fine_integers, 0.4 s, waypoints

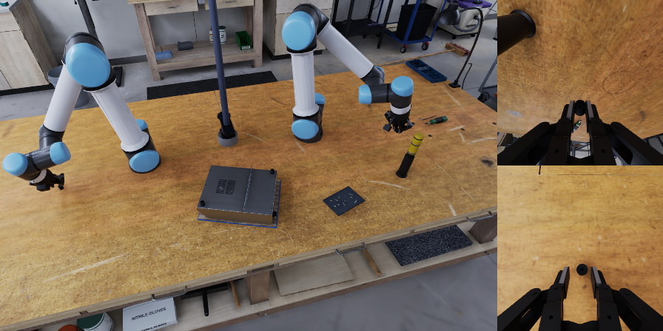R 151 -788 52, -50 0 -87, 0 100 0, 32. L 316 728 163, -18 38 -91, -91 -42 0, 16. Camera 1235 -185 999, -71 17 -69, 25 97 -2
15081,-78812,5156,46,-26207,-5,3190,31556,72845,16279,-24143,15409,5311,1590

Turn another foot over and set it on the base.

15068,-78826,5152,44,-26197,-10,3133,35817,67942,22614,-23952,17517,3439,1246
